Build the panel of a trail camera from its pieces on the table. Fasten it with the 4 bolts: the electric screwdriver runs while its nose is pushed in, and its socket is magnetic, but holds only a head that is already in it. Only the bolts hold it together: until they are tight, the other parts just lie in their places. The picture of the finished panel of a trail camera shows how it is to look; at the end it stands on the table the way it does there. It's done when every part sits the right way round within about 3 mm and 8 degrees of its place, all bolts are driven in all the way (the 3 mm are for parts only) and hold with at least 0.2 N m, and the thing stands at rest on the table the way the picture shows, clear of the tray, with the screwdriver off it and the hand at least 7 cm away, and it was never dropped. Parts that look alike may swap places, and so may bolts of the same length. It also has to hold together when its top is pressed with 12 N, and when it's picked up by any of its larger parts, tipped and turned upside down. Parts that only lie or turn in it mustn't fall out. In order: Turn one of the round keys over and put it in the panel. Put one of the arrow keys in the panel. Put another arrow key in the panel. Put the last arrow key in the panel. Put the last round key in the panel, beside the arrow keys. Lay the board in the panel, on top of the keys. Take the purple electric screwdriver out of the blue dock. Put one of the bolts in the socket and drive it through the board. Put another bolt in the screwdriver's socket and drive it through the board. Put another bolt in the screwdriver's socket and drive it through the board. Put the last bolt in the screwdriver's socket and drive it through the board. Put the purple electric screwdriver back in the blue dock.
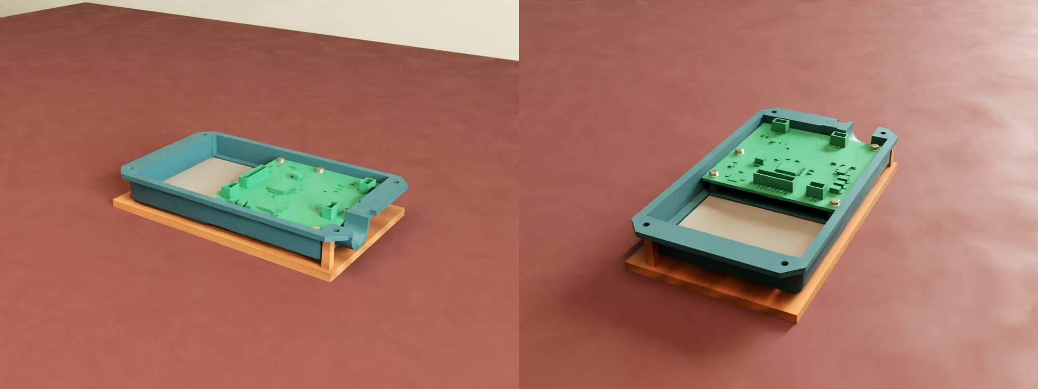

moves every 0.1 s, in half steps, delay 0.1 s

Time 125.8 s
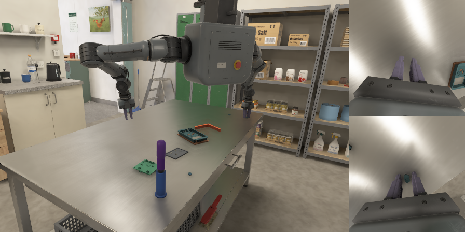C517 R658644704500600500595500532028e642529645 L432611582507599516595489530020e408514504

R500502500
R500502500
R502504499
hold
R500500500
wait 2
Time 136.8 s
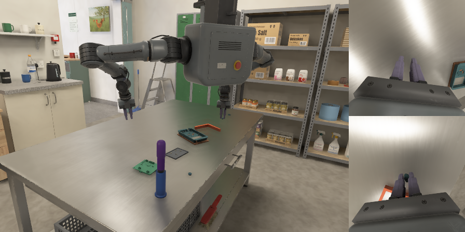C517 R591630648501600500593499463014e652520640 L432611582507599516595489530020e408515503

R420500436498522501500
R422502436498522501500
R422498436500524500500e415528537
R422500436500524500500
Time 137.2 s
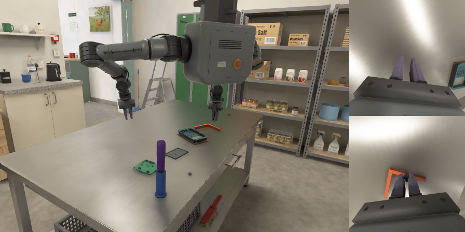C517 R573630634501600500585499448014e638525648 L432612582507599515595489530020e408514504

R418500437500524500500
R419500435500524500500
R421502434500524500500e385524511
R421500434500524500500e376506509
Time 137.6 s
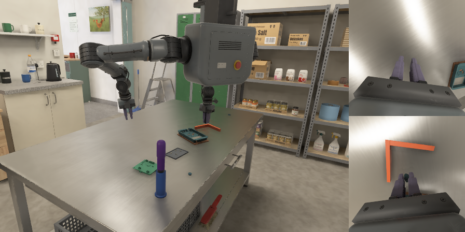C517 R556630619501600500574500433014e616533653 L432611583507599516595489530020e408514504

R422498436500524500500e370494503
R425502437498524501500e378500491
R428508439498522501500e385496483
R440512449500516500500
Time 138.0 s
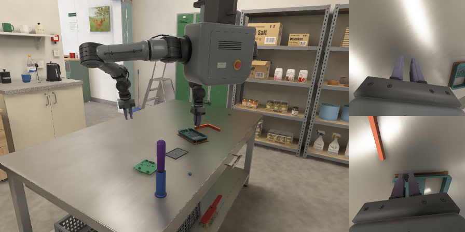C517 R538630605501600500561500421014e588534653 L432611582507599516595489530020e408514504

R450514462500512500500e431512473
R467516474500508500500
R483514484
R494508492
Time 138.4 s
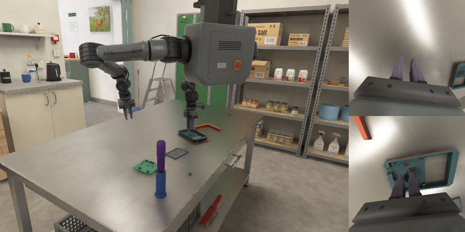C517 R527633596501600500553500415014e571535648 L432611582507599516595489530020e408514504

hold
R498500501
hold
hold
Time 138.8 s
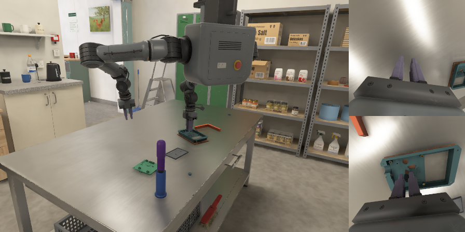C517 R526634595501600500553500415014e570536647 L432611582507599516595489530020e408514504

hold
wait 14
R502504499
R502508499
R502510499
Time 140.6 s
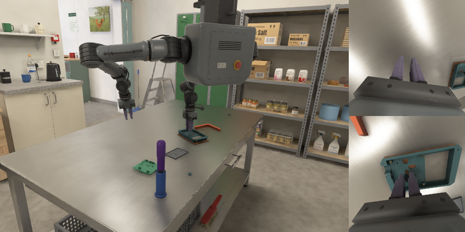C517 R526634595501600500553500415014e570537647 L432611582507599516595489530020e408514504

R500510500
R501510502
R500510500
R500510500
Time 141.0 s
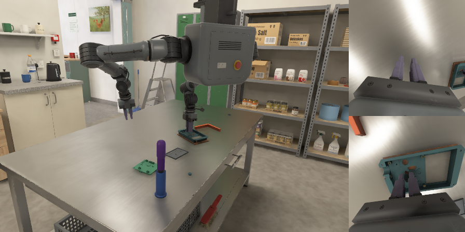C517 R526636595501600500553500415014e571538647 L432611582507599516595489530020e408514504

R500508500
R500508500
R500508500
R500506500
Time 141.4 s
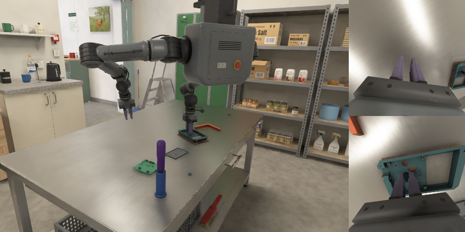C517 R526639595501600500553500415014e571539646 L432611582507599516595489530020e408514504

R500504500
hold
R500502500
R500502500
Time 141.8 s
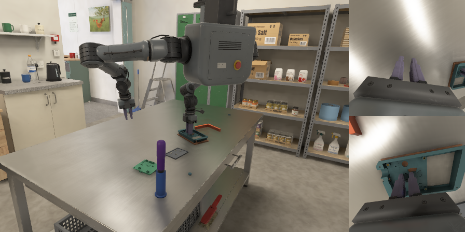C517 R526640595501600500553500415014e571540646 L432611582507599516595489530020e408514504

R500502500
R500504500
hold
R500502500
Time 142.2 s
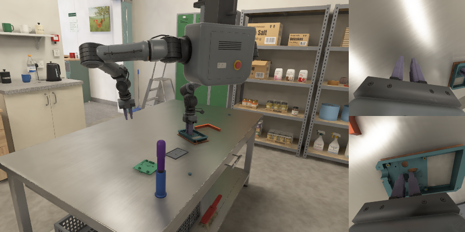C517 R526640595501600500553500415014e571540646 L432611582507599516595489530020e408514504

R500504500
hold
R500500500
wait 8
R500500500500500500504
hold
hold
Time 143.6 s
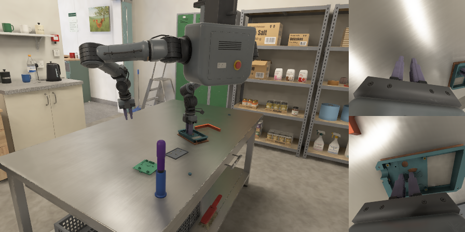C517 R526640595501600500553500415014e571540646 L432611582507599516595489530020e408514504

R500498500
R500496500
R500486500
R500474500
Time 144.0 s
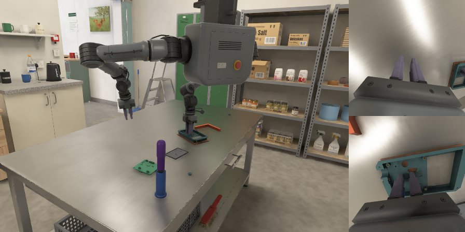C517 R526640595501600500553500415018e571540646 L432611582507599516595489530020e408514504

R500466500
R500460500e486466509
R498464501e481460507
R498474501499500498500e485466505
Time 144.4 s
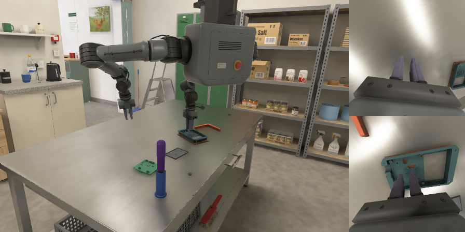C517 R526632595500600500553500415018e570535648 L432612582507599516595489530020e408515503

R501486497
hold
hold
hold
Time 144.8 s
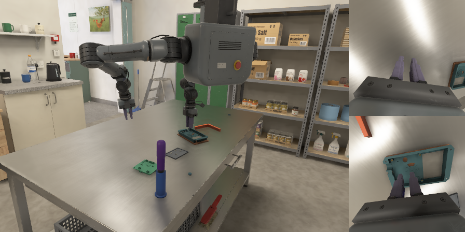C517 R526629595501600500552499415018e568531649 L432611582507599516595489530020e408514503

hold
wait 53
B500500505
B499499519
B498499536
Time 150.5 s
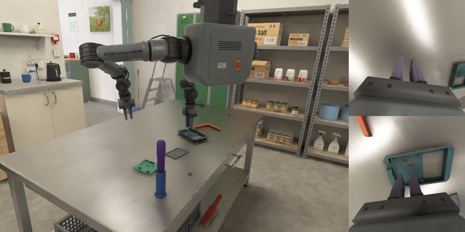C517 R525629595501600500554499416018e567531649 L432611581507599516594489531020e408514503

R499500498 B497499548
B497498550
B498498541
B499499523
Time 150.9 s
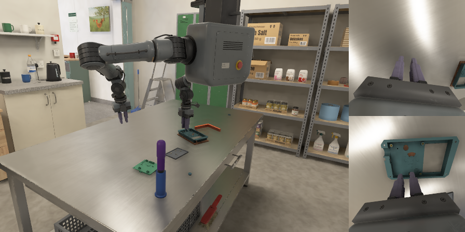C517 R518629589501600500565499424018e554531649 L427611563504599516589489544020e415514484

hold
hold
hold
hold
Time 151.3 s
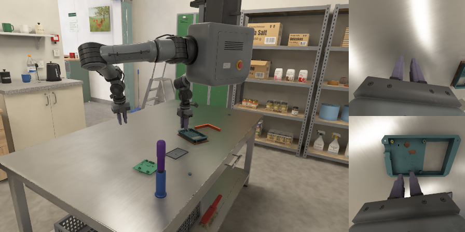C517 R517629589501600500567499425018e549531649 L427611560504599517588488546020e418514478

hold
hold
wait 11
R502500504500500500510
R510500511500504500500
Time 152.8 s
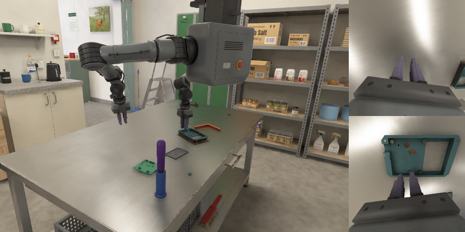C517 R517629589501600500567499425018e550531649 L427611560504599517588489546020e417514478

R520500523500508500500
R533500540500512500500
R543500557500516500500
R555500571500520500500
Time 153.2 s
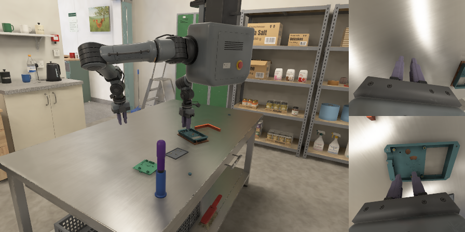C517 R520629593501600500563499423028e556530653 L427611560504599517588489546020e417514478

R561500579500522500500e599478543
R562500581500522500500
R561500579500522500500
R563500580500524500500
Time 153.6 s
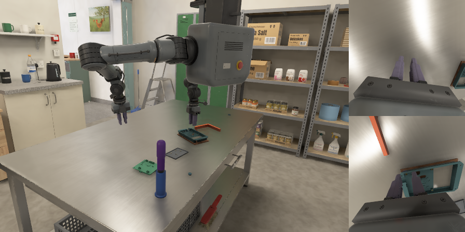C517 R534629611501600500549499413028e577526662 L427611560504599517588488546020e418515478

R565500579500524500500e610474511
R565500579500522500500
R563500580500522500500
R565500579500524500500
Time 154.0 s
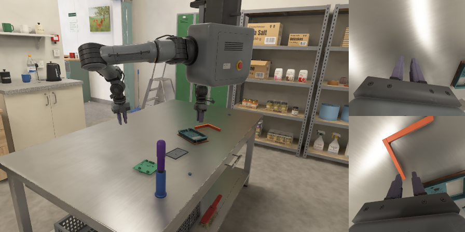C517 R548629629501600500532499405028e602521665 L427611560504599517588488546020e418515478

R565500579500524500500e587478482
R562500581502522499500
R562500581502522499500
R563502579500524500500
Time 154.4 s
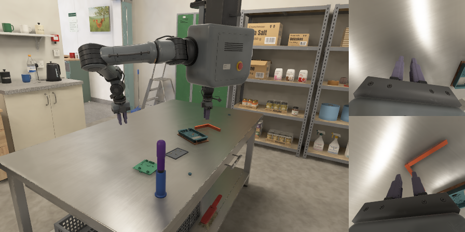C517 R562629647501600500515499401028e622516661 L427612560504599517588488546020e418515478

R563502579500524500500e553486476
R563502580500524500500
R562502581500522500500
R563500579500522500500
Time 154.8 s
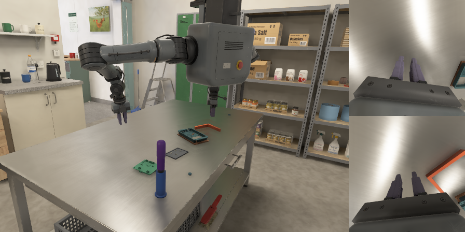C517 R576629665501600499496499400028e635514656 L427611560504599517588489546020e417514478

R563498579502524499500
R563500580502524499500
R562500581500522500500e505494497
R562500581500522500500
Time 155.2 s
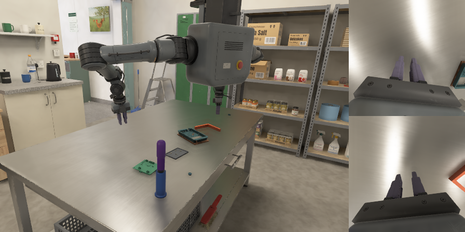C517 R590629683501600499479499402028e640513653 L427611560504599517588489546020e417515478

R562500581502524499500
R563502579502524499500
R561502579500522500500
R558504578500522500500
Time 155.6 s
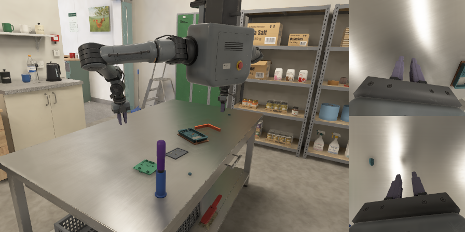C517 R604630701501600499461499408028e639514654 L427611560504599517588489546020e418515478

R556506573502520499500
R548510561502516499500e458514518
R536510547500510500500
R522510532502506499500
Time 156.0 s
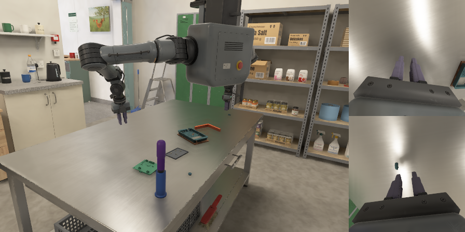C517 R616631718500600499448499415028e630517658 L427611560504599517588489546020e417515478

R515510517
hold
hold
hold
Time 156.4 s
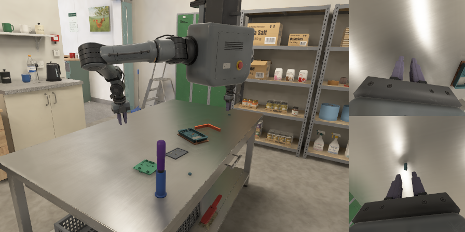C517 R620633722500600499446500416028e626520659 L427611560504599517588489546020e417515478

hold
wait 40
R500502500500496500500
R501502502498490501500
R503502501498482501500
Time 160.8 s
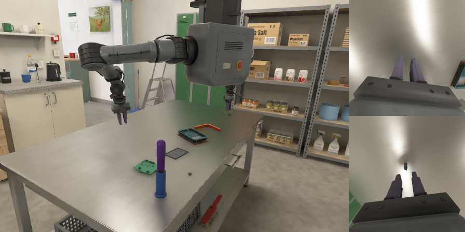C517 R620633722501600500447500415028e626520659 L427611560504599517588489546020e417515478

R502502499500474500500
R502502499500468500500
R502502499500466500500
R502502499500464500500e504506498
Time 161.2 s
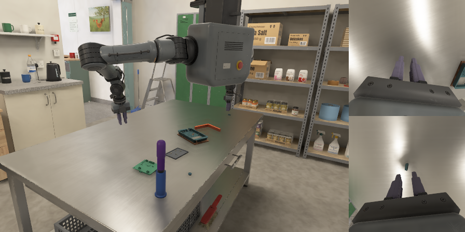C517 R620633722500600499464499407028e625520660 L427611560504599517588489546020e417515478

R502502499500464500500
R504502500500464500500
R503500501500464500500
R502502499500464500500
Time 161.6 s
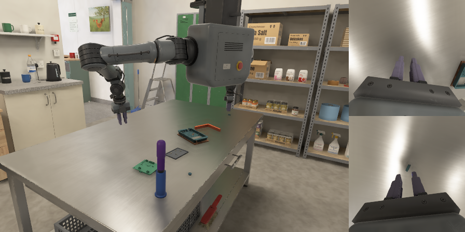C517 R621634722500600499491499400028e625521660 L427611560504599517588489546020e418515478

R502502499500462500500e503508496
R502504499500462500500
R504504498500464500500
R500502500500464500500
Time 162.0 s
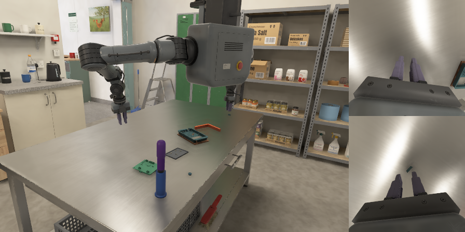C517 R621634721501600499520499402028e625521659 L427611560504599517588489546020e418515478

R502502499500464500500
R502502499501464502500
R503502501500464500500e501504497
R503502501500464500500
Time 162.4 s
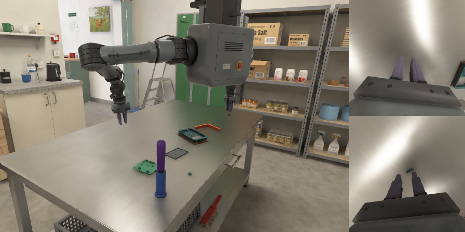C517 R622635721500600499547499412028e625521660 L427611560504599517588489546020e418515478

R502502499500464500500
R502502499500464500500
R500502500500464500500e499504498
R502502499500464500500
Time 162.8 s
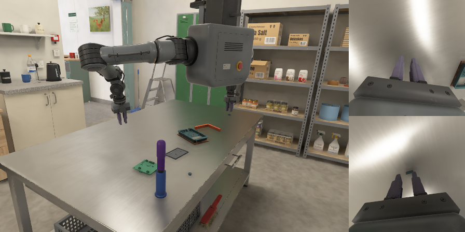C517 R623635720501600499570499428028e625521660 L427611560504599517588489546020e418515478

R504502498500464500500
R502502499500464500500
R502502499500464500500
R500502500500464500500e503508496
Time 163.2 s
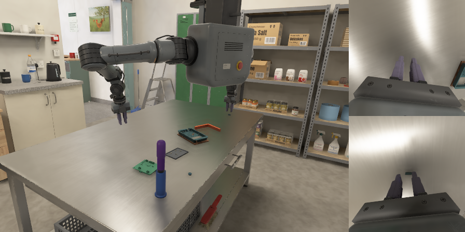C517 R623636720501600499587499451028e625521660 L427611560504599517588489546020e418515478

R500502500500464500500
R504504498500464500500
R502502499501464502500
R502502499500464500500e501504497
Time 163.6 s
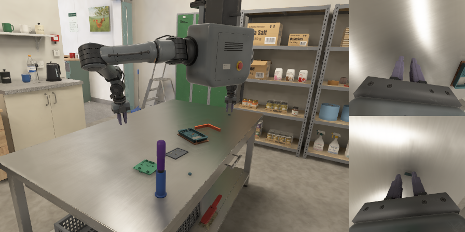C517 R624636720501600500597499477028e625522659 L427611560504599517588489546020e418515478

R502502499500462500500
R502502499500464500500
R503502501500464500500
R503502501500464500500
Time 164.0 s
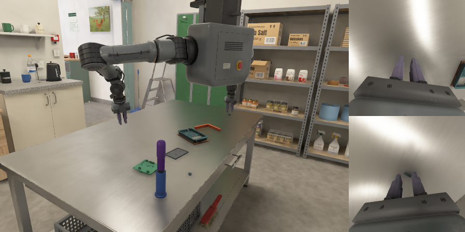C517 R625637720501600500600499505028e626522659 L427611560504599517588489546020e417515478

R502502499500464500500e501504497
R502502499500464500500
R504502498500464500500
R500502500500464500500
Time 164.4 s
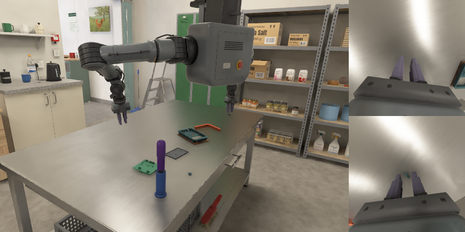C517 R626637720501600500594499533028e625523659 L427611560504599517588489546020e417514478

R500502500500464500500
R502502499500464500500e505506497
R502502499500464500500
R505502497500468500500
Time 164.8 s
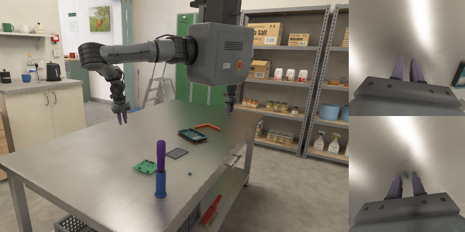C517 R626638720501600500581500558028e625523659 L427611560504599517588489546020e417515478

R501500502501474502500
R502502499500482500500
R500502500500488500500
hold
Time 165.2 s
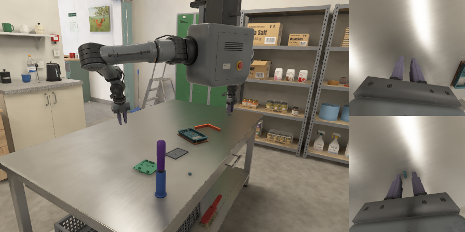C517 R627638720500600500568500574028e626523659 L427611560504599517588489546020e418515478

R500500500
hold
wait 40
R500502500
R498506501
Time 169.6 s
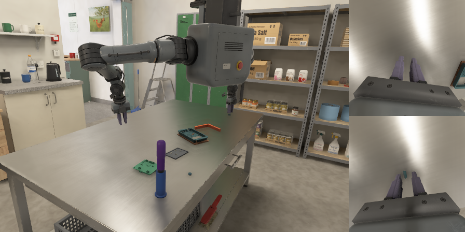C517 R627638720500600500566500575028e626523659 L427611560504599517588489546020e418515478

R498512501
R498518501
R500518500500502500500
R500514500
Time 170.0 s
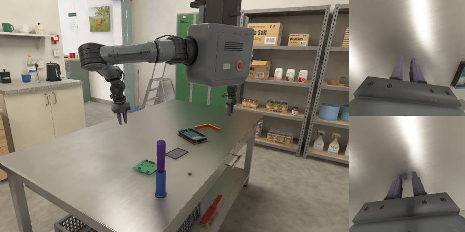C517 R627641720500600500566500575028e624525659 L427611560504599517588489546020e417515478

R501506502
R502502504
R504498505
R505494506
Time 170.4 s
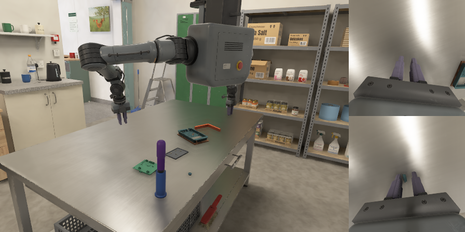C517 R627642721500600500567500575028e623527659 L427611560504599517588489546020e418515478

R505494506
R505494506
R504494505
R504496503
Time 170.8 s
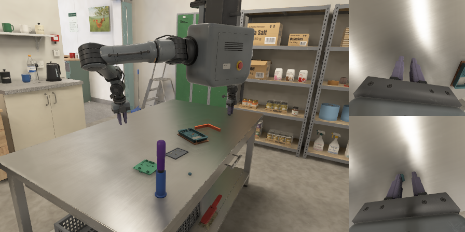C517 R628641722500600500567500575028e622527660 L427611560504599517588489546020e418515478

hold
R499500498
R496500495
R492498493
